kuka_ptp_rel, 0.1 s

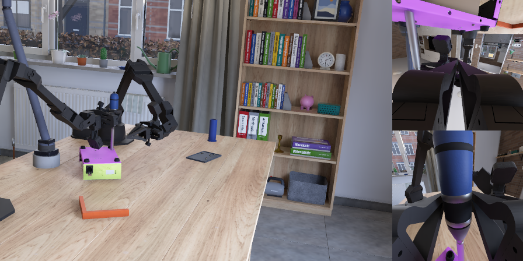R joints 73 21 108 1 -44 -1, 235 104 975, 30 95 8, 95 -30 0, 34. L joints 33 31 100 84 88 50, 307 69 898, -57 -81 -10, 82 -57 -1, 2. Camera 897 -1465 1298, -21 95 -22, 97 23 7

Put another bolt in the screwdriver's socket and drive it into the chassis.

R: PTP_REL {A1 -0.03, A2 -0.25, A3 -0.40, A4 -0.04, A5 1.61, A6 0.08}
R: GRIP(29.5)
L: GRIP(0.0)
